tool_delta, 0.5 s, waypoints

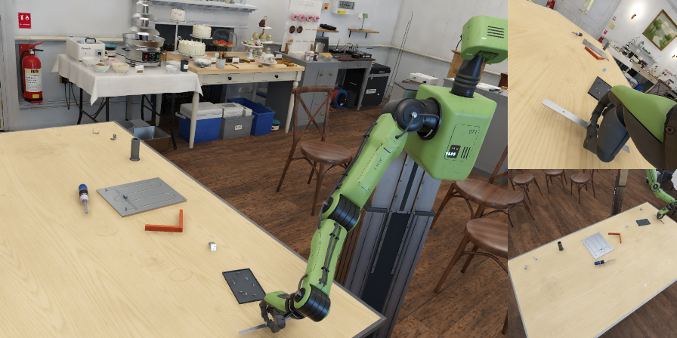R 174 876 956, -7 99 12, -44 -14 89, 0, tips 18 36 106, 20 54 108, 6 45 62, -10 43 55. Base. Camera 1657, 6 40 91, 99 -15 0

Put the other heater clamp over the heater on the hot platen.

R513509464501504481500t501507497i500493496m500500500r500500501 B500500500
